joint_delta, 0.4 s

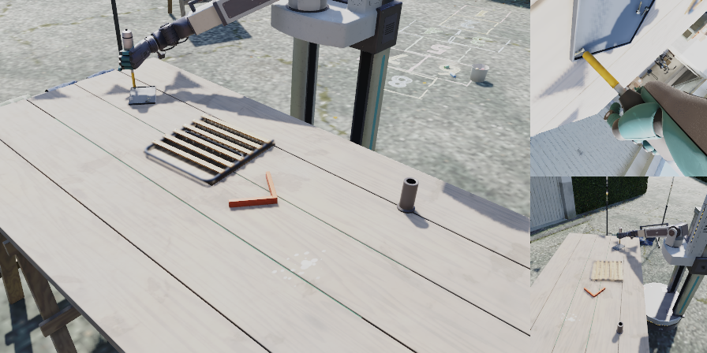R joints 47 65 94 96 -34 149, 607 -457 113, 67 -73 -12, 67 67 -32, 0, tips 36 65 101, 19 32 73, 6 28 74, -8 26 69, -21 27 70. Torso joints 691. Base. Camera 1573 1208 853, -61 -56 -56, -68 73 1

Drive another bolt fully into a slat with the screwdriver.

R497540495348441538500t498503498i501499491m500500499r500503485l503501483
